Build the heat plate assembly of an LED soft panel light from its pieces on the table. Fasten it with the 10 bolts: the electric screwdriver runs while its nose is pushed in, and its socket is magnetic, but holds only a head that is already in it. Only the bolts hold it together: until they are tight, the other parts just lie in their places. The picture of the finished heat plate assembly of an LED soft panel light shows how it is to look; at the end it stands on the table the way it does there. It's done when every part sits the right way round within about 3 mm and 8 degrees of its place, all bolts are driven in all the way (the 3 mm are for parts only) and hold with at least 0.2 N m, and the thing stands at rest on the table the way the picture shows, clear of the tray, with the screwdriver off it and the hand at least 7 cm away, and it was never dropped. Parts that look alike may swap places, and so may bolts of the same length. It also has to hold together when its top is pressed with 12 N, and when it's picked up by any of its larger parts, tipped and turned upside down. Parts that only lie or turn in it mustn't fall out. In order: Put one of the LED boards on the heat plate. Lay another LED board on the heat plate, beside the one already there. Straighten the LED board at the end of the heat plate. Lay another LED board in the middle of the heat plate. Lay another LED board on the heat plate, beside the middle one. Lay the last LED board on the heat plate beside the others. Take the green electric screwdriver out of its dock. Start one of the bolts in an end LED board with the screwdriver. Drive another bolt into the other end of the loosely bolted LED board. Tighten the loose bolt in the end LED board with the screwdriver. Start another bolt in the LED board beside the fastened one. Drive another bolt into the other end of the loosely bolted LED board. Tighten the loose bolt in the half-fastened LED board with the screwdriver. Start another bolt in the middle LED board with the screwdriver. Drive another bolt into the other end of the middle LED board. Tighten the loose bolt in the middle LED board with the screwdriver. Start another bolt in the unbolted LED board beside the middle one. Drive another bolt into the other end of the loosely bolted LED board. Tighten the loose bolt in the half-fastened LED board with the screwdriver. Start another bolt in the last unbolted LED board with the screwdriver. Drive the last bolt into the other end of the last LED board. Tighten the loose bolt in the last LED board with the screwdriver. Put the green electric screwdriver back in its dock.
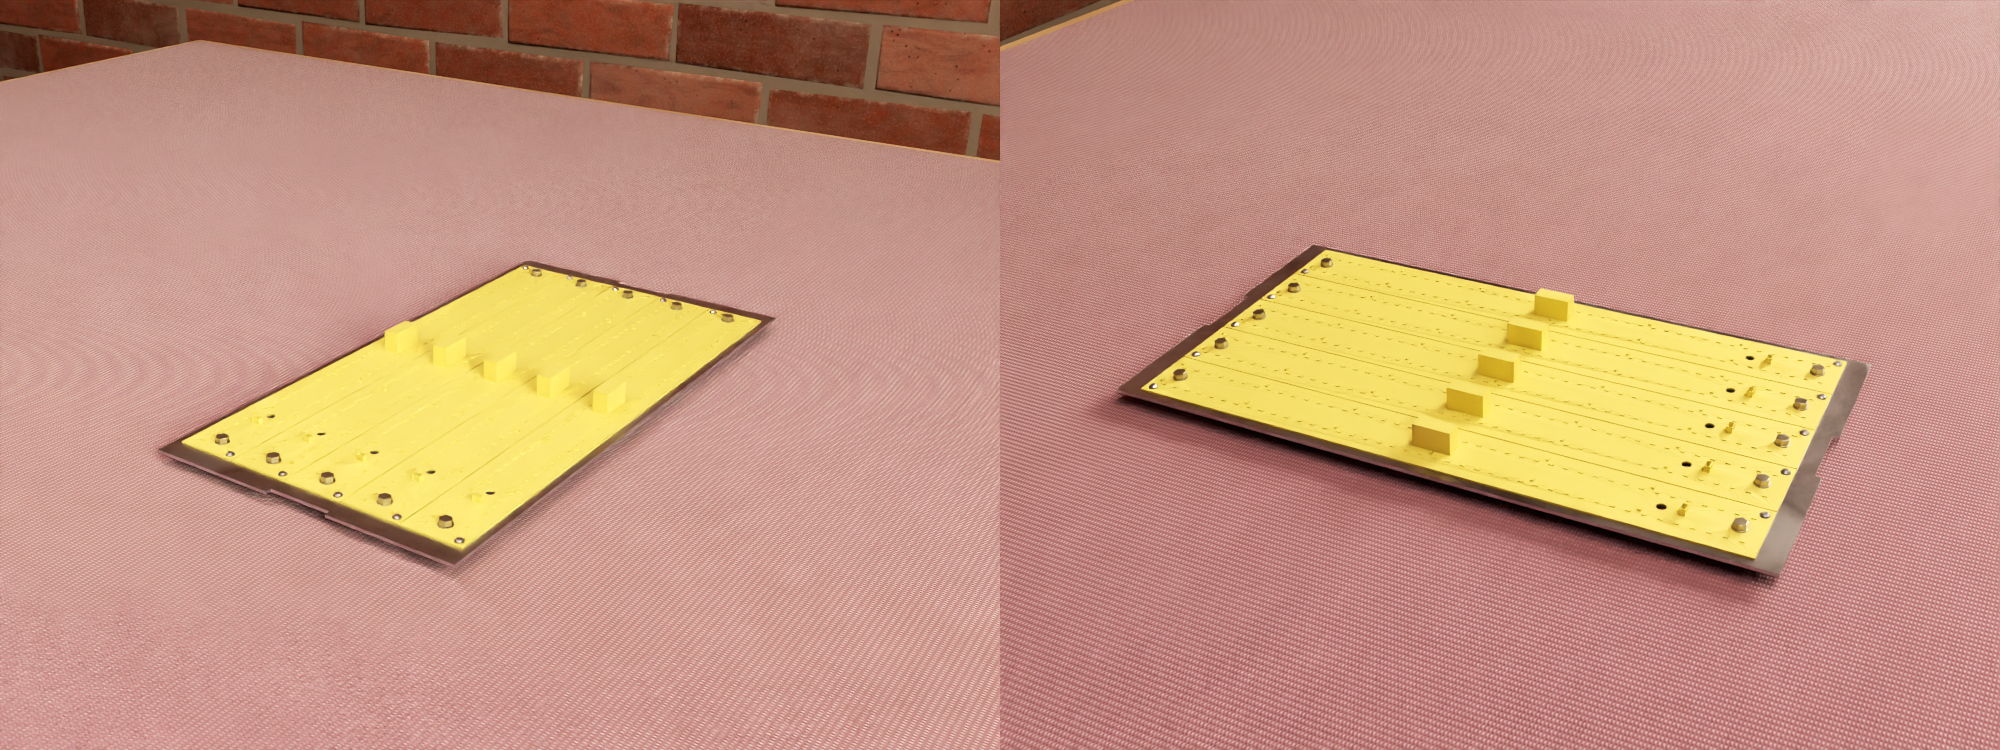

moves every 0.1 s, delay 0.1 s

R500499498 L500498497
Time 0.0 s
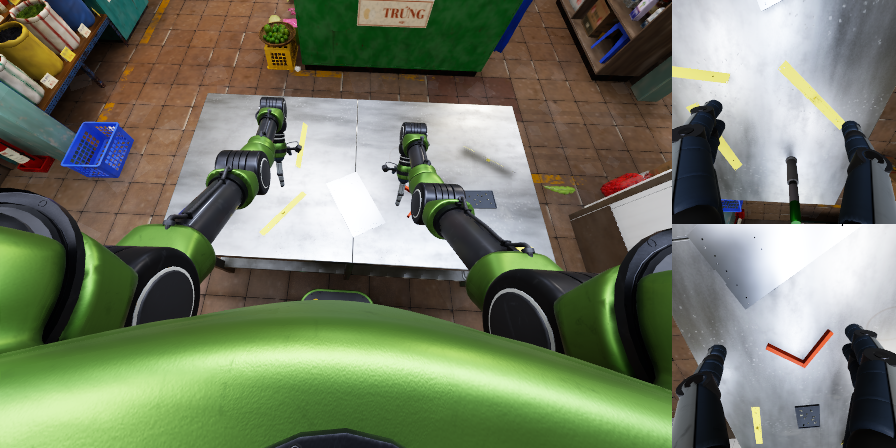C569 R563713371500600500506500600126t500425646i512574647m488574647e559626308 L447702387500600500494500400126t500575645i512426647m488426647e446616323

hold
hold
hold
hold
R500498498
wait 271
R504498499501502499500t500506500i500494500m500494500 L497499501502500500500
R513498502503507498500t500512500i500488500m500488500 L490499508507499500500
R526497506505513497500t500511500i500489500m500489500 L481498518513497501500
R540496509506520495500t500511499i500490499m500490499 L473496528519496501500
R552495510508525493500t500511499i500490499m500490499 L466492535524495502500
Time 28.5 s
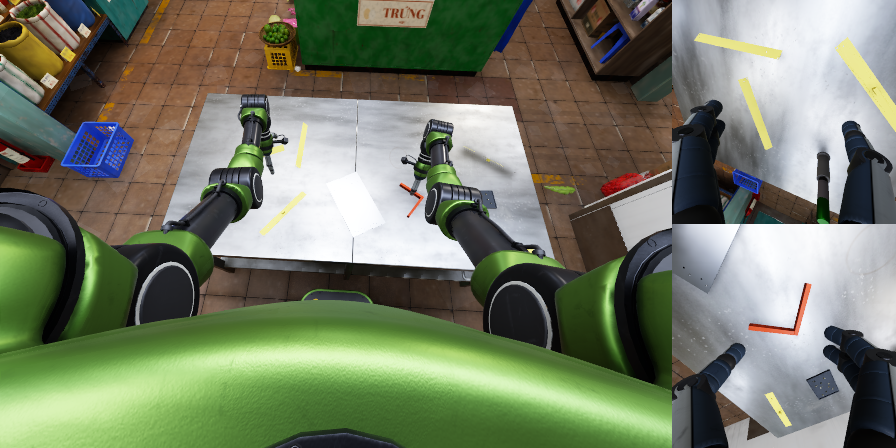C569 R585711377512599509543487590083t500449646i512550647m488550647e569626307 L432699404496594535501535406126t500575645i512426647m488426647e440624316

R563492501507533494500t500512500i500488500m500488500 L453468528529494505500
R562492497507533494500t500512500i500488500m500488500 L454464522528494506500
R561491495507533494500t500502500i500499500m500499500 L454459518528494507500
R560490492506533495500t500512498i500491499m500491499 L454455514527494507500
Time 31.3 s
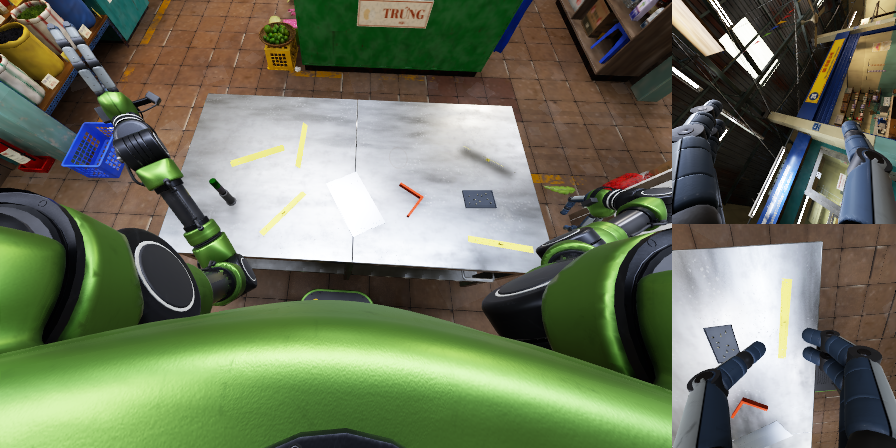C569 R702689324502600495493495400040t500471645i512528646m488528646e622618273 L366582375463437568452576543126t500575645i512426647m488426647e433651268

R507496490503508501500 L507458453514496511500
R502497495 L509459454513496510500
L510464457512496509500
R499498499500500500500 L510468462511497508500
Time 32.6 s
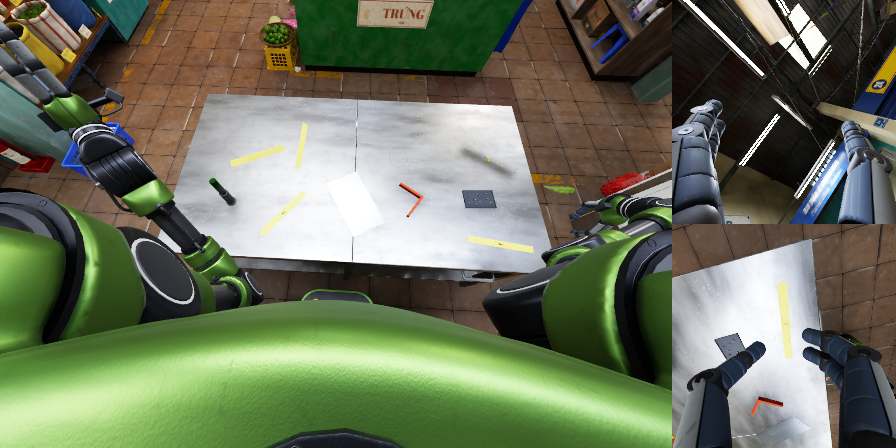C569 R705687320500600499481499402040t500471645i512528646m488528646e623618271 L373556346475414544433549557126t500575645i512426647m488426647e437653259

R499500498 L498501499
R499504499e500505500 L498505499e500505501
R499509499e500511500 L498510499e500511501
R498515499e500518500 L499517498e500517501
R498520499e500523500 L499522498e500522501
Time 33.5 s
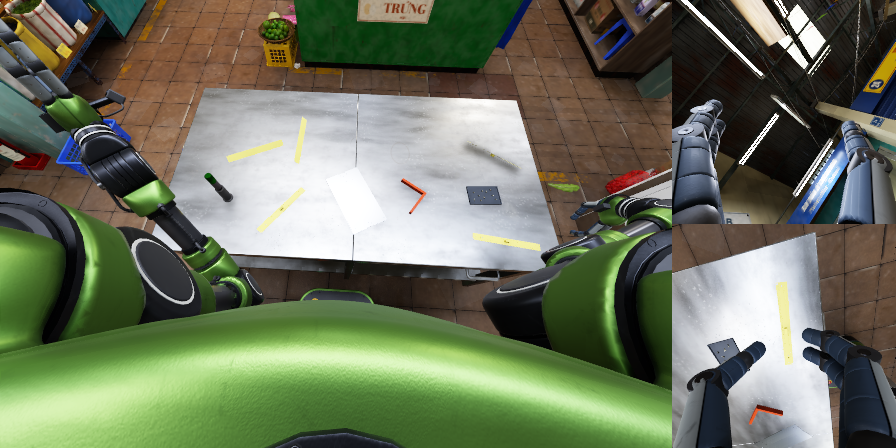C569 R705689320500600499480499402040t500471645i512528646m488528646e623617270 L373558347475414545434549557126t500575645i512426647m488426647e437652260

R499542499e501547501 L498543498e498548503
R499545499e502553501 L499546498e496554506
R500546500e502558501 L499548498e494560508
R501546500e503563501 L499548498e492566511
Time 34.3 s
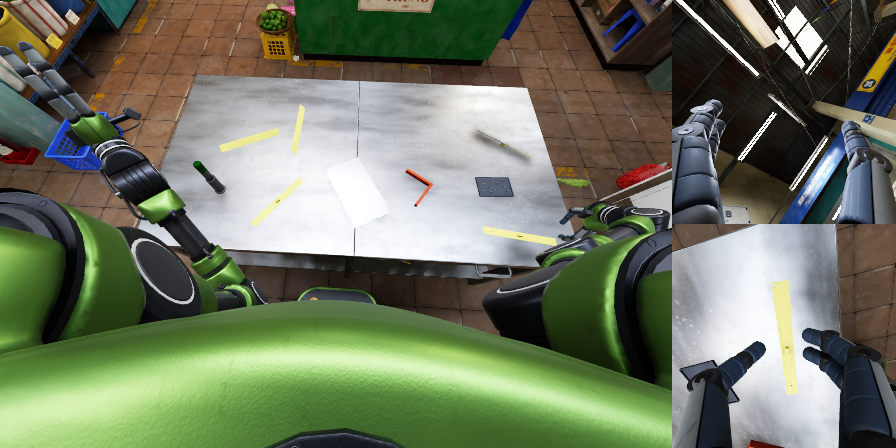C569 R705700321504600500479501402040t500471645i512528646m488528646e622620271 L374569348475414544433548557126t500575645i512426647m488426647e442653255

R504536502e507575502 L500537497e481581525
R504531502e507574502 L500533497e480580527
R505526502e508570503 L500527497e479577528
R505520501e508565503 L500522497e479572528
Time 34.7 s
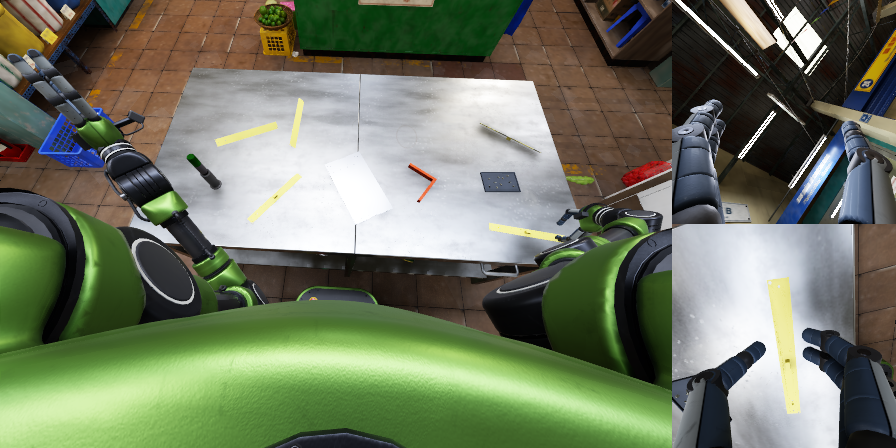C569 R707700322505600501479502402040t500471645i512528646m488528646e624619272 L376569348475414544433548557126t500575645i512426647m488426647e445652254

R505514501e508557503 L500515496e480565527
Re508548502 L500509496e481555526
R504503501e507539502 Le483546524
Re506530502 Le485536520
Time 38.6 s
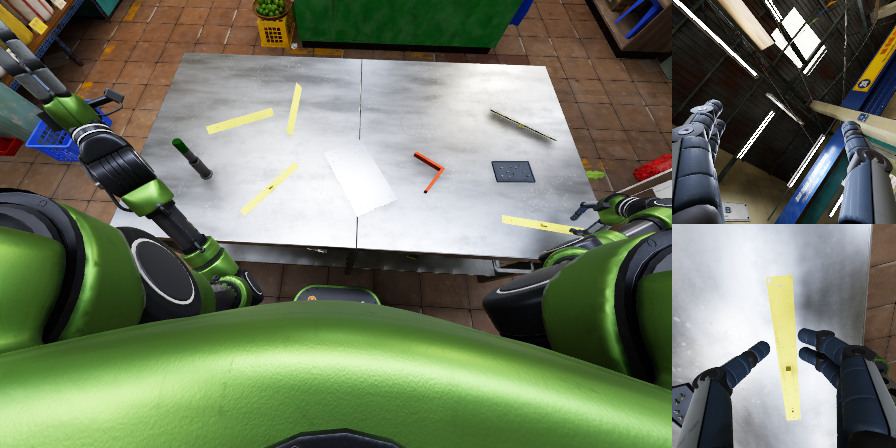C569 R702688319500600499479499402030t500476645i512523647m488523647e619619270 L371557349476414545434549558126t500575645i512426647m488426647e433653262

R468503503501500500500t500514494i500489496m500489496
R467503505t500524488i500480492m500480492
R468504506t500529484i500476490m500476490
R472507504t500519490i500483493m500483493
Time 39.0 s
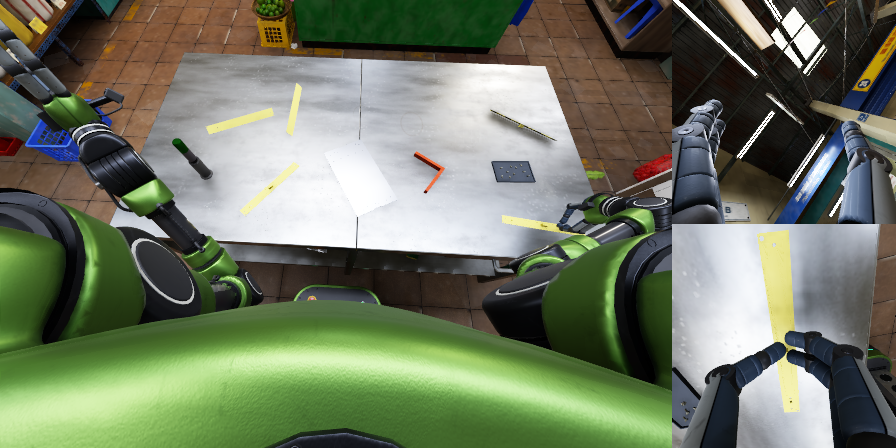C569 R691689321500600500479500402000t500498638i512506642m488506642e610629269 L371557349476414545434549558126t500575645i512426647m488426647e433653262

R477511502t500484509i500511506m500511506
R486514501
R493514500i500510504m500510504
R498509499
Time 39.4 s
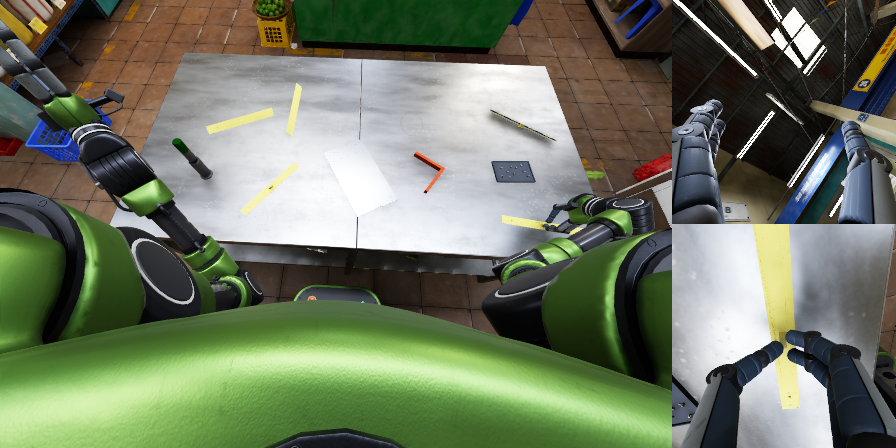C569 R684693322500600500479500402007t500488644i512512646m488512646e603635268 L371557349476414545434549558126t500575645i512426647m488426647e433653262

hold
hold
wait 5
R499500500
R499501500
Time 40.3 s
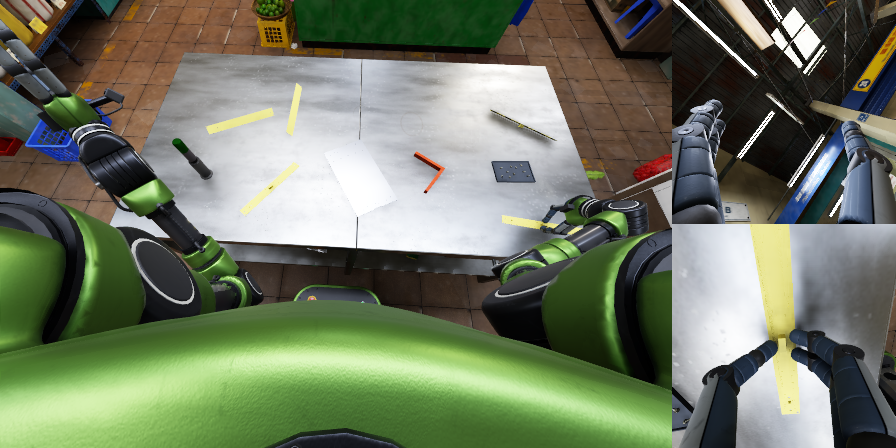C569 R684695322500600500479500402013t500484646i512515647m488515647e603635268 L371557349476414545434549558126t500575645i512426647m488426647e433653262

R499502500
R499502500
hold
R499501500
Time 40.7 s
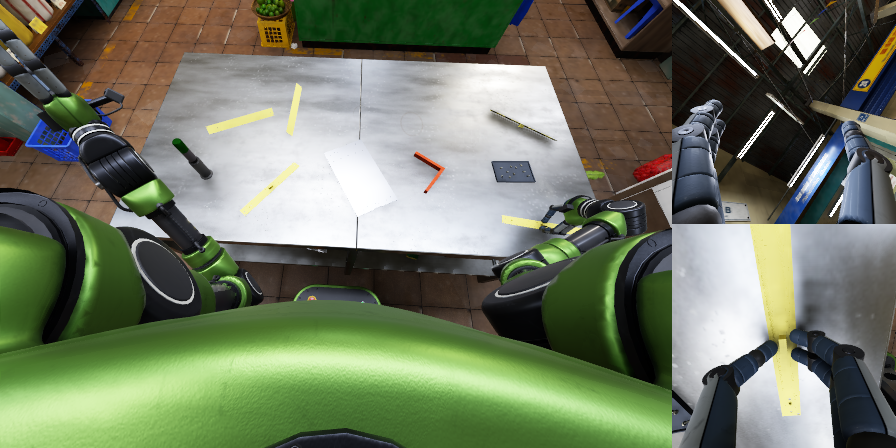C569 R684696322500600500479500402013t500484646i512515647m488515647e603635268 L371557349476414545434549558126t500575645i512426647m488426647e433653262

R499499499
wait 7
R499498500
R499497500t500505500i500495500m500495500
hold
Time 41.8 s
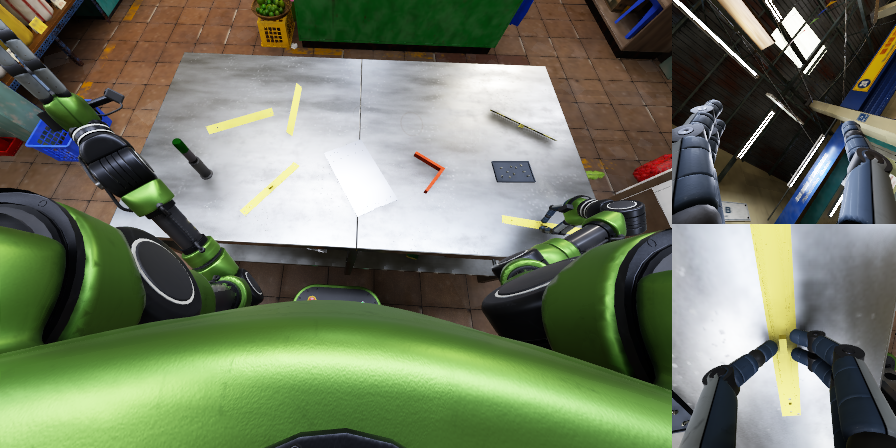C569 R684696322500600500479500402013t500484646i512515647m488515647e603635268 L371557349476414545434549558126t500575645i512426647m488426647e433653262

Rt500505500i500495500m500495500
Rt500505500i500495500m500495500
R500499499t500500499i500500499m500495500
Rt500502499i500498499m500499499
Rt500504499i500497499m500499499
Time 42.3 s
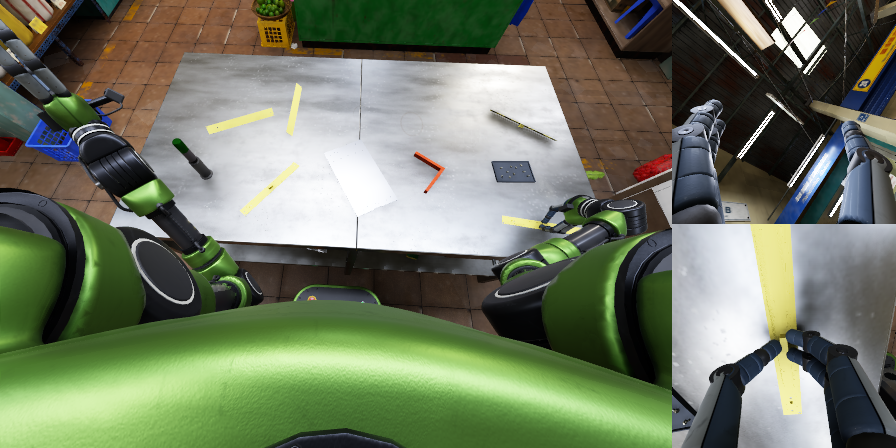C569 R684696322500600500479500402005t500488646i512511647m488509647e603635268 L371557349476414545434549558126t500575645i512426647m488426647e433653262

Rt500504499
hold
hold
Rm500498499
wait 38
R499497499
R498487500500499499500
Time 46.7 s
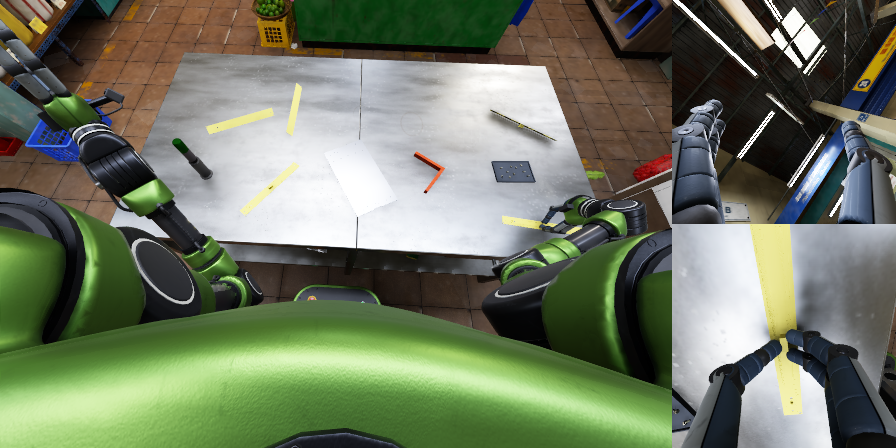C569 R684696322500600500479500402004t500489646i512511647m488509647e603635268 L371557349476414545434549558126t500575645i512426647m488426647e433653262

R496477500500497498500
R488470503497490494500
R479470504494483489500
R471472507492477485500
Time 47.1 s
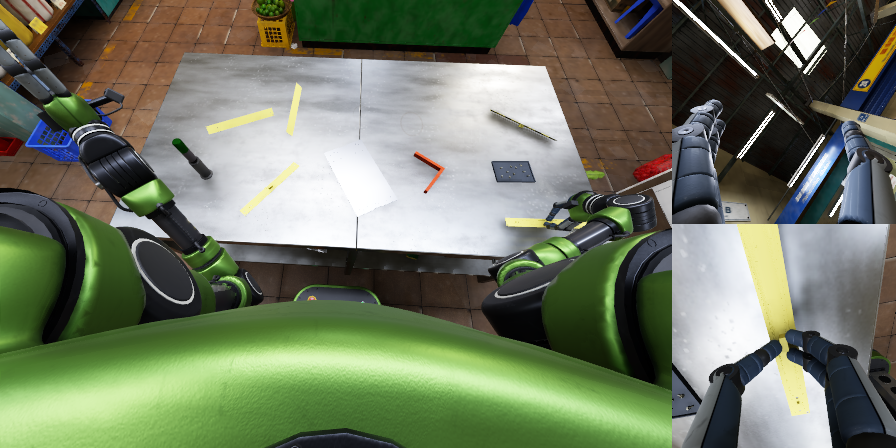C569 R682689323504600498486499401003t500489646i512510647m488510647e601636268 L371557349476414545434549558126t500575645i512426647m488426647e433653262

R468474508491473483500
R467475510490472483500
R467476510490471483500
R468476509491471483500
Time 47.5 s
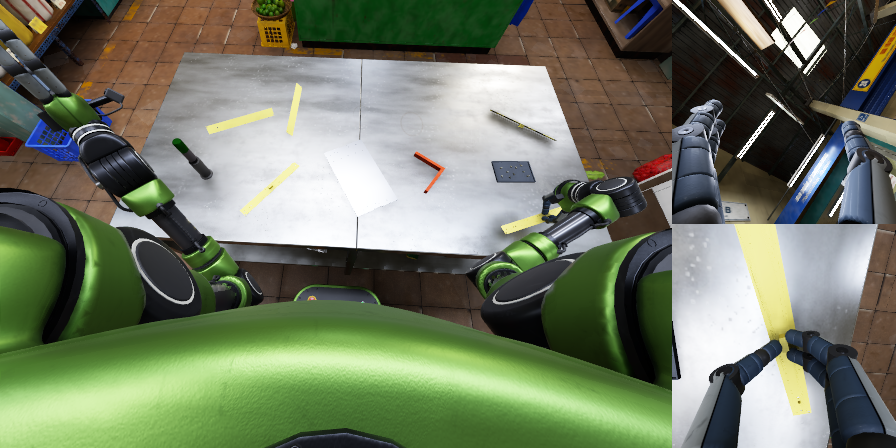C569 R672680326525596492515488402003t500489646i512510647m488510647e591642268 L371557349475414545434549558126t500575645i512426647m488426647e434653262

R469477508491471483500
R468477507491471484500
R468478507491471484500
R467478508492471484500
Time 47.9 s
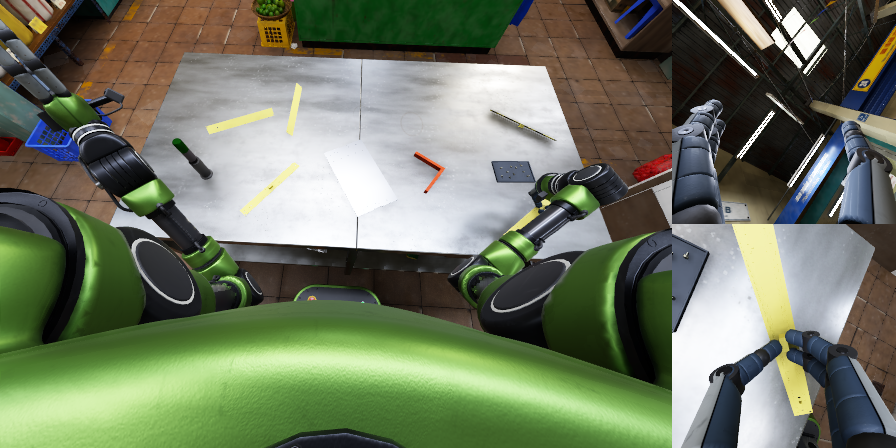C569 R662672329547588495544472415003t500489646i512510647m488510647e581646267 L371557349475414545434549558126t500575645i512426647m488426647e434653262

R468480508492471484500
R468481507492470485500
R468482506491470485500
R469483506492470485500
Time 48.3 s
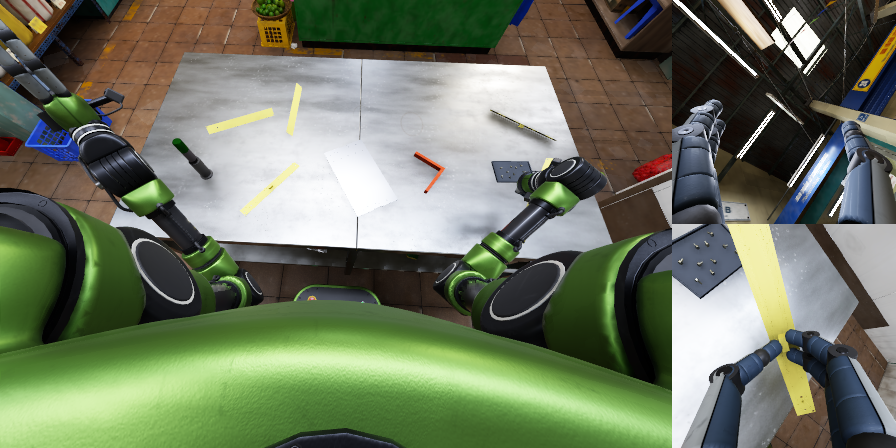C569 R652665332563578506563454437003t500489646i512510647m488509647e573649264 L371557349475414545434549558126t500575645i512426647m488426647e434653262

R469483507492470485500
R470485506492470486500
R470486506492470486500m500499500
R470488506492470486500
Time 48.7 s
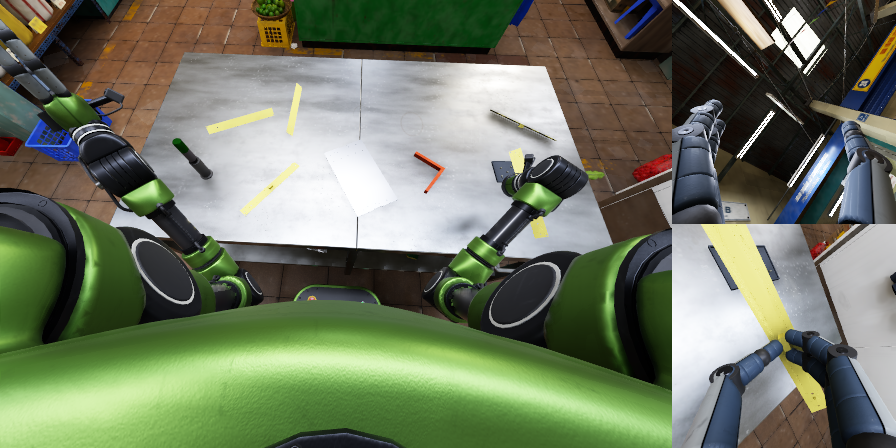C569 R641659335570567523571437467002t500490645i512510647m488509646e566652260 L371557349475414545434549558126t500575645i512426647m488426647e434653262

R469489506492469486500
R470490507491469486500
R470491507491469486500
R471492507492469486500
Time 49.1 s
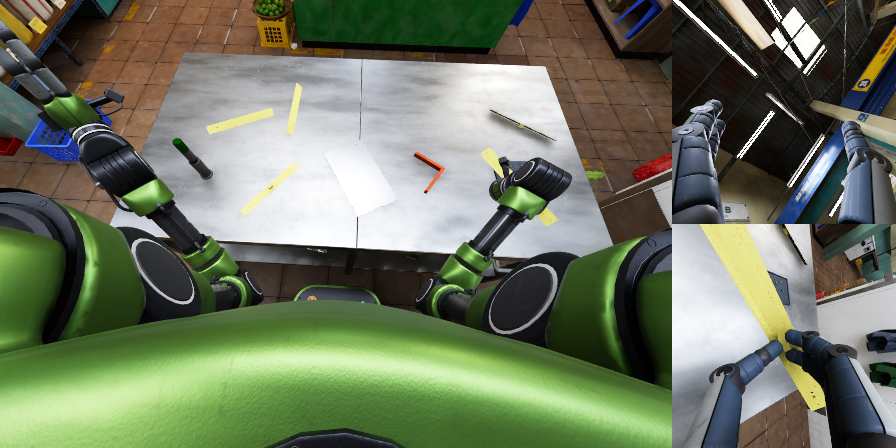C569 R631655338569559542565424500002t500490645i512510647m488509646e561653256 L371557349475414545434549558126t500575645i512426647m488426647e434653262

R471493506492469487500i500497499
R471495505492469487500
R471495505491469487500
R471496505491469487500i500498499
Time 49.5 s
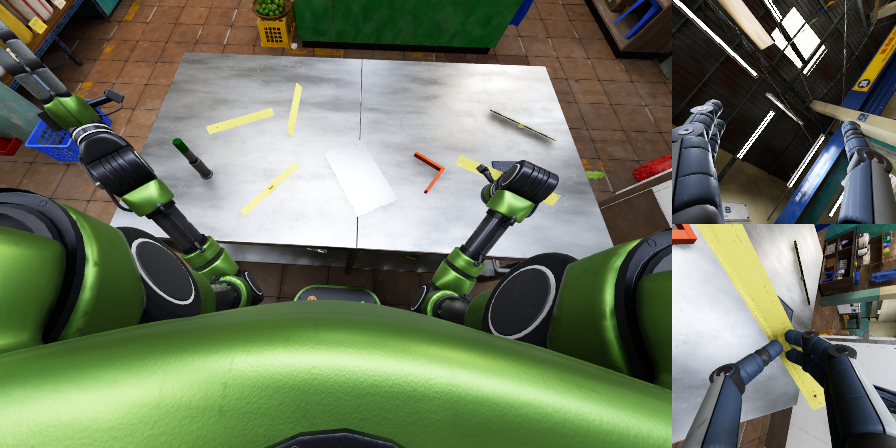C569 R621653341559554560547416529002t500490645i512509647m488509646e557654252 L371557349475414545434549558126t500575645i512426647m488426647e434653262

R471497507491469487500
R471499508491469487500
R470501508491469487500
R471502508490469488500
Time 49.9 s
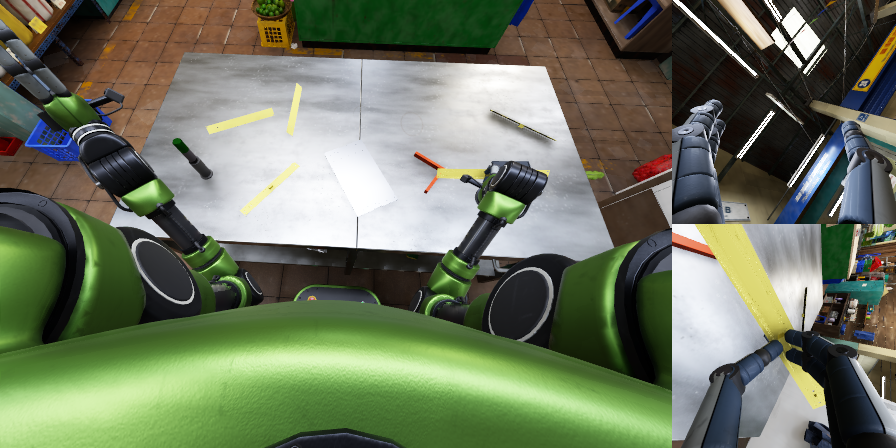C569 R611652345542553573519416550002t500490645i512509647m488509646e555654249 L371557349475414545434549558126t500575645i512426647m488426647e434653262

R472503508490469488500
R473503508490469488500
R473505507490469487500
R472506508489470487500
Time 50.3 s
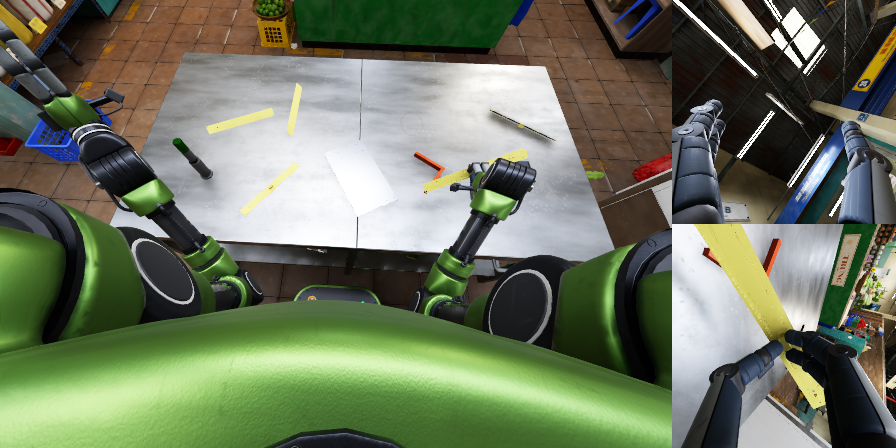C569 R601654348522558579486422561002t500490645i512509647m488509646e554654249 L371557349475414545434549558126t500575645i512426647m488426647e434653262

R470508509489470488500
R470509510489470488500
R470510510489469488500
R470511510488469488500
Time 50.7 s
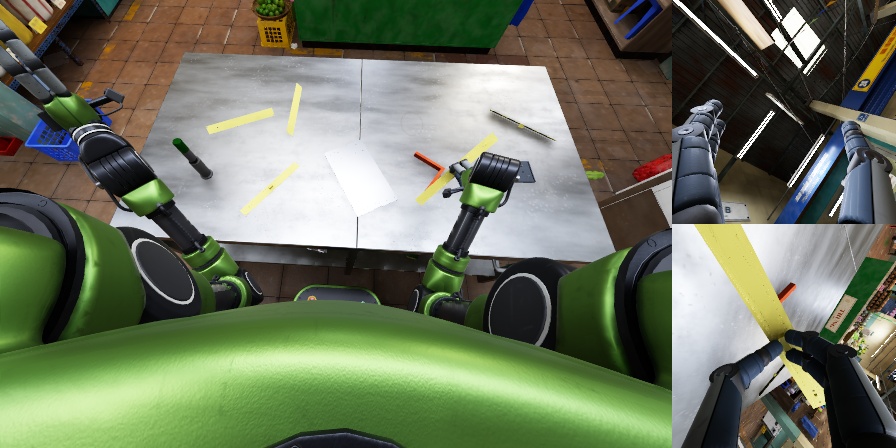C569 R590657351504566575453435560002t500490645i512509647m488509646e554654251 L371557349475414545434549558126t500575645i512426647m488426647e434653262

R469512510488470487500
R468514510488470487500
R467516509488470487500
R467517508487470488500
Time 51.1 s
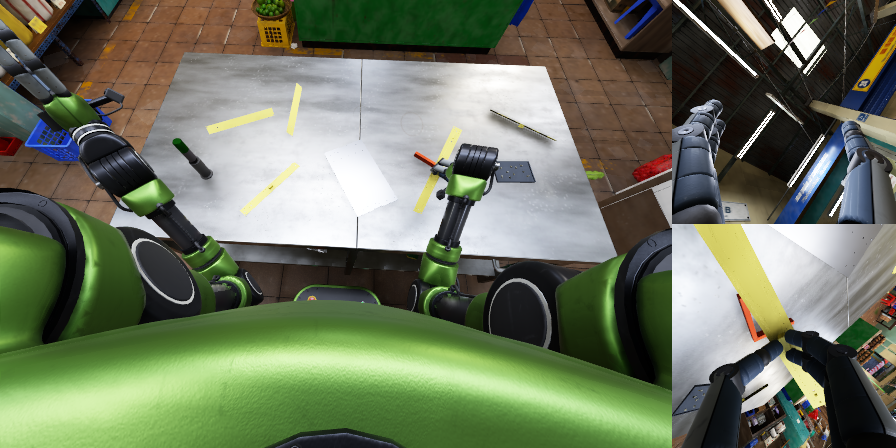C569 R579661355489577563425452546002t500490645i512509647m488509646e554653255 L371557349475414545434549558126t500575645i512426647m488426647e434653262

R468518508487470488500
R467519509487471487500
R466521510487471487500
R466520511487471487500
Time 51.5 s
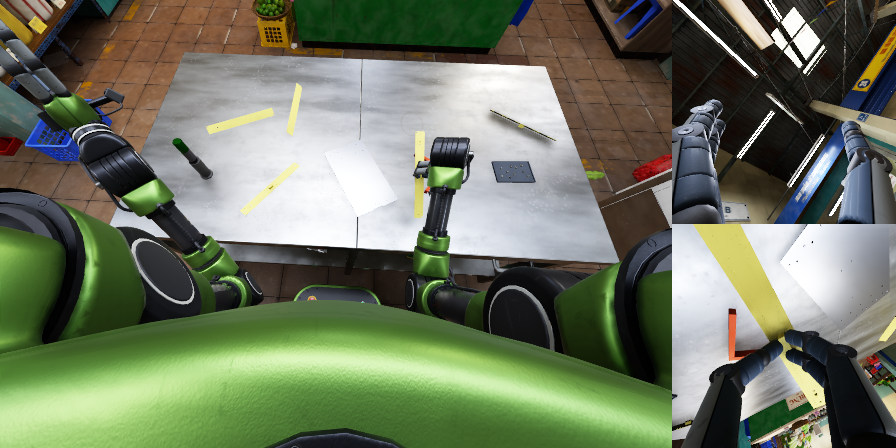C569 R568668358483588544407470522002t500490645i512509647m488509646e553653260 L371557349475414545434549558126t500575645i512426647m488426647e434653262

R468519511486472487500
R469518510487474487500
R470519509488476488500
R472518507489478489500
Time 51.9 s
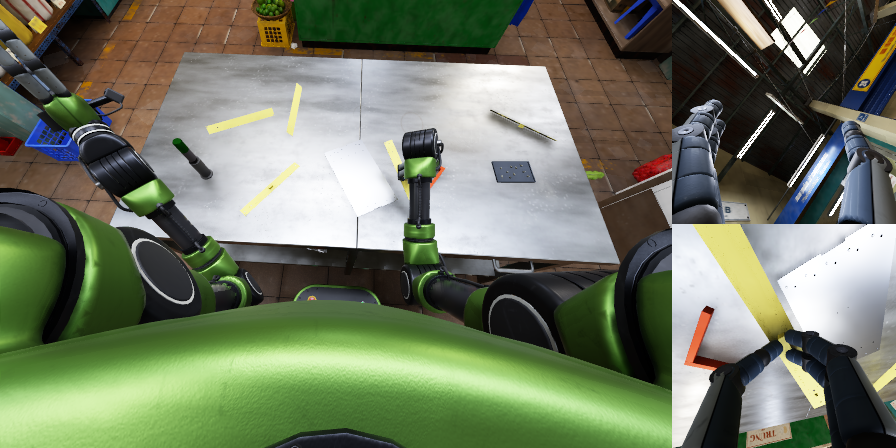C569 R558675361485595526401485497002t500490645i512509647m488509646e551651266 L371557349475414545434549558126t500575645i512426647m488426647e434653262

R475517506489480490500
R478514506491482491500
R481513506492485492500
R484510505494488494500
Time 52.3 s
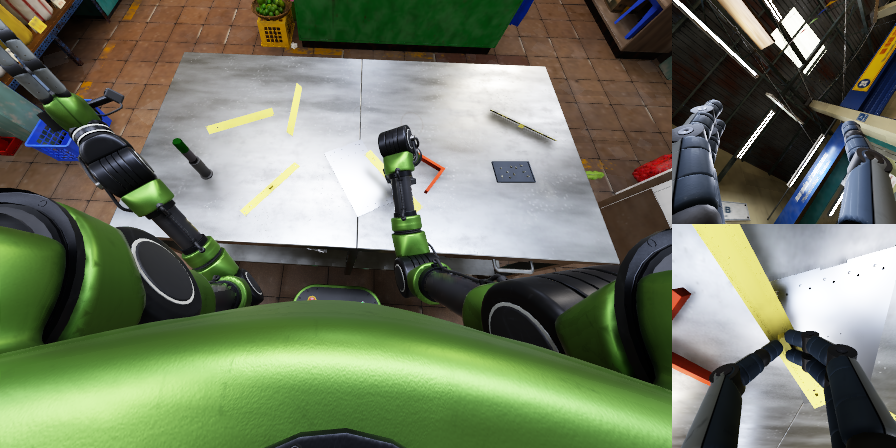C569 R549681363493599510403495474002t500490645i512509647m488509646e548650272 L371557349475414545434549558126t500575645i512426647m488426647e434653262

R487508504495491495500
R491506503496493496500
R494504502497495497500
R497503501
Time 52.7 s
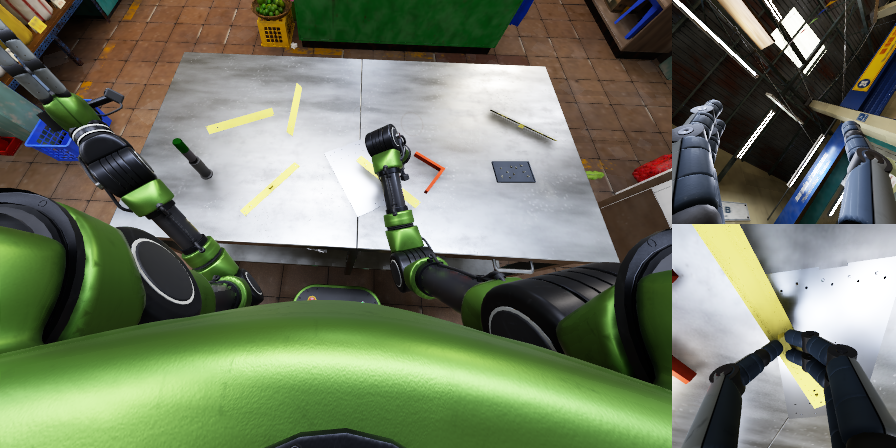C569 R546685364499600501408500461001t500490645i512509647m488509646e547649273 L373557346475414545434549557126t500575645i512426647m488426647e436654259

hold
R500500499500499500500
hold
hold
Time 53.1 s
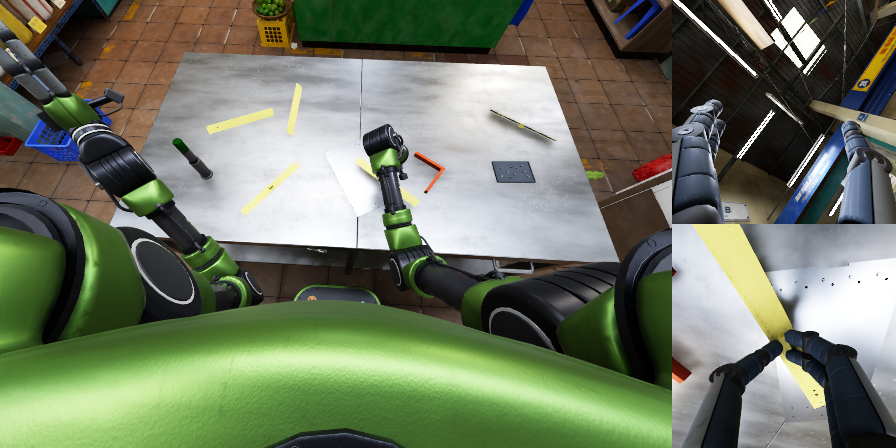C569 R545686364500600500409500459001t500490645i512509647m488509646e547649274 L373557346475414545434549557126t500575645i512426647m488426647e436654259

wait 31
R500499500500501500500
R497500506500504500500
R494501513500507500500
R492502519500510500500
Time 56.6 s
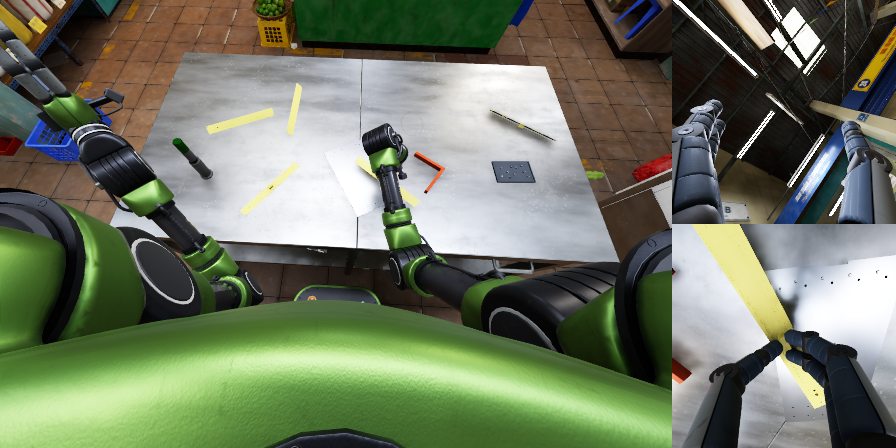C569 R543685367500600500408500462001t500490645i512509647m488509646e544648276 L371557349475414545434549558126t500575645i512426647m488426647e434653262

R491503522500512500500
R491503523500512500500
R492503523500512500500
R492503521500512500500
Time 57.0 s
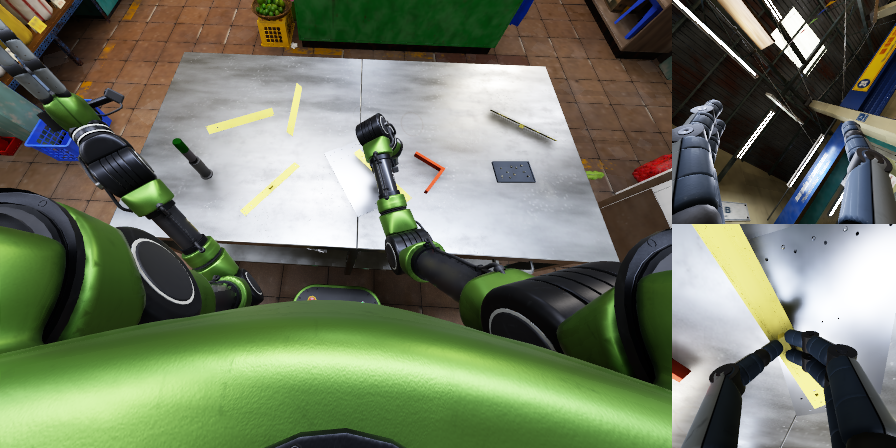C569 R541687373500600500403500474001t500490645i512509647m488508646e544644283 L373557346475414545434549557126t500575645i512426647m488426647e436654259

R492504520501512500500
R492506519501512500500
R493508517501512500500m500499499
R495510512500510501500
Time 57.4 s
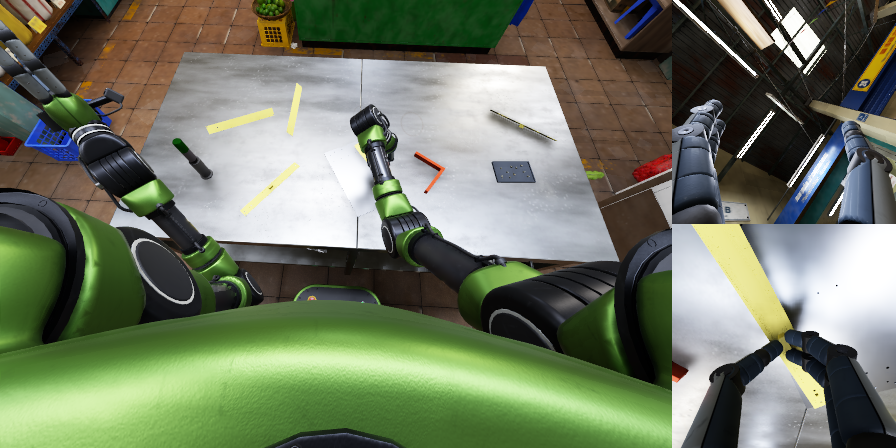C569 R539689380501600500401501488001t500490645i512509647m488508646e541639293 L373557346475414545434549557126t500575645i512426647m488426647e436654259

R498510506500508501500
R500507501500505500500
hold
hold
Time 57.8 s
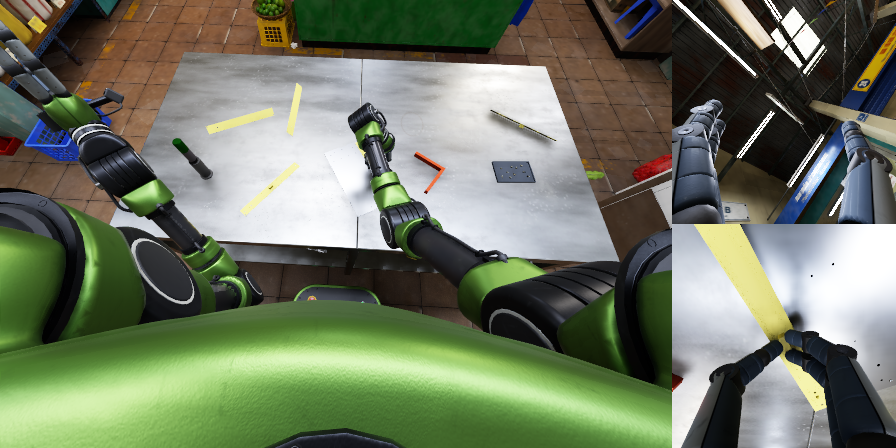C570 R538692382500600500400500497001t500490645i512509647m488508646e540635297 L373557346475414545434549557126t500575645i512426647m488426647e436654259

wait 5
R501500498
R501501498
R501502498
R500502499
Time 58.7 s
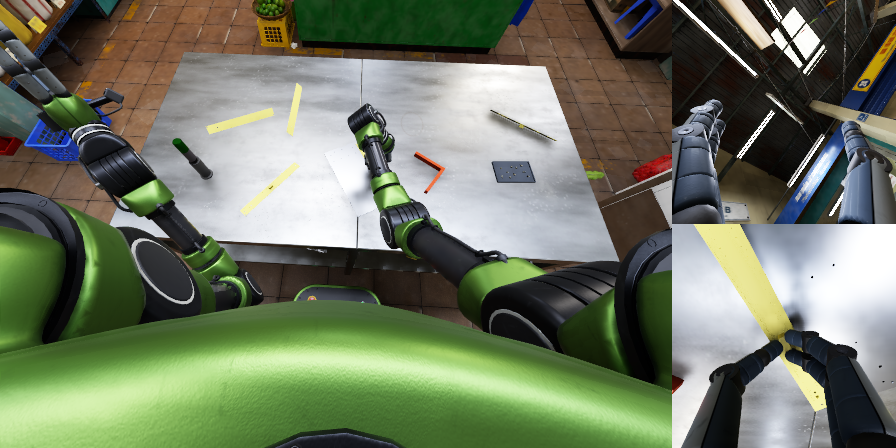C569 R538692382500600500400500497001t500490645i512509647m488508646e540635297 L373557346475414545434549557126t500575645i512426647m488426647e436654259

R501502499
R501501499
R501501499
R501502498m500500501
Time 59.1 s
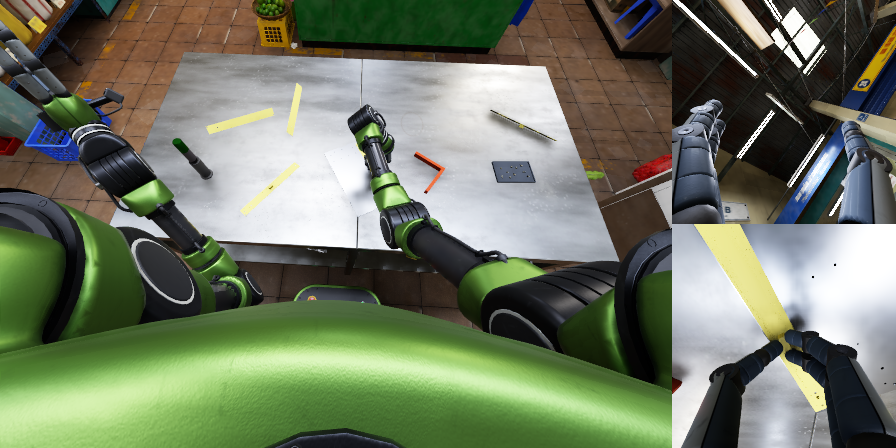C569 R538693382500600500400500497001t500490645i512509647m488508646e540635297 L373557346475414545434549557126t500575645i512426647m488426647e436654259

hold
R501502498
R501499499
Rm500499499
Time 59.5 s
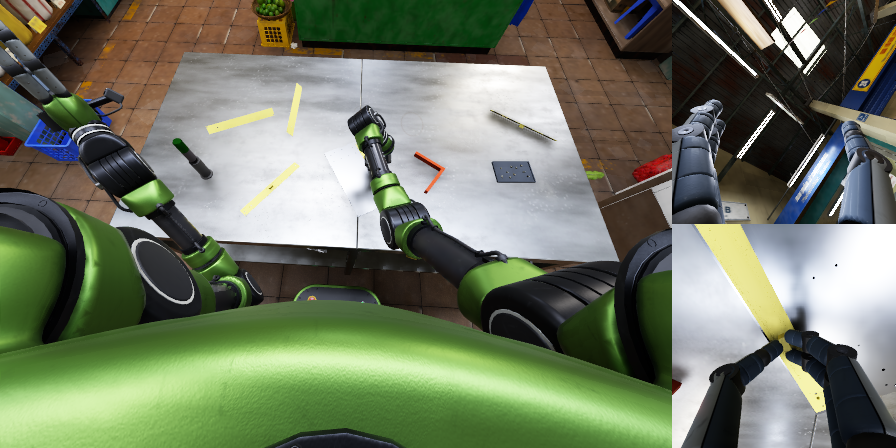C569 R538694382500600500400500497001t500490645i512509646m488508647e540635297 L373557346475414545434549557126t500575645i512426647m488426647e436654259

hold
hold
hold
hold
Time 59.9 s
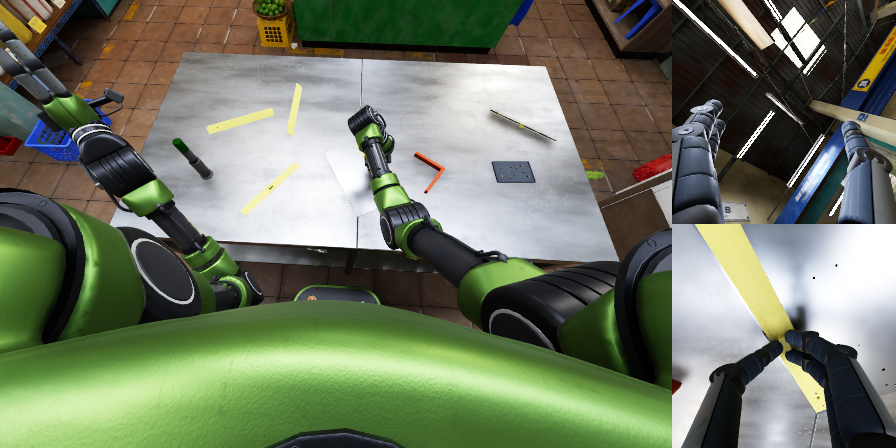C569 R538694382500600500400500497001t500490645i512509646m488508646e540635297 L373557346475414545434549557126t500575645i512426647m488426647e436654259

hold
Rt500501500
Ri500499500
R500499499t500499500i500501500m500501500
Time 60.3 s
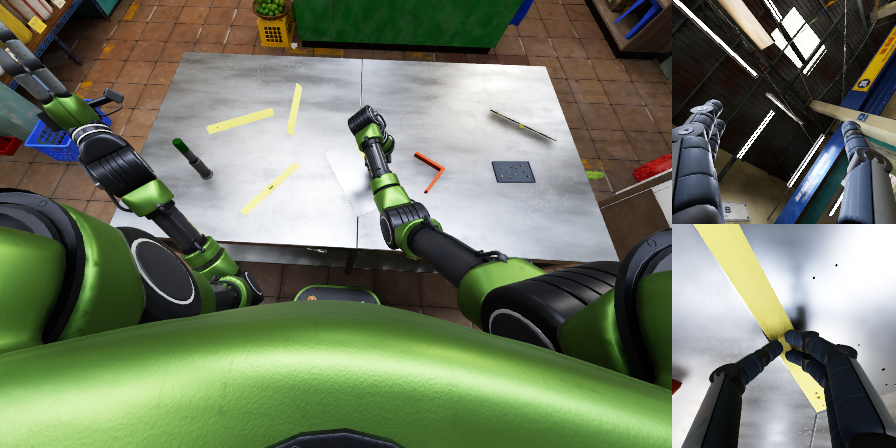C569 R538694382500600500400500497001t500490646i512509646m488508646e540635297 L373557346475414545434549557126t500575645i512426647m488426647e436654259

Rt500498500i500502500m500502500
Rt500497500i500503500m500503500
Rt500496500i500504500m500505500
Rt500493500i500506500m500507500
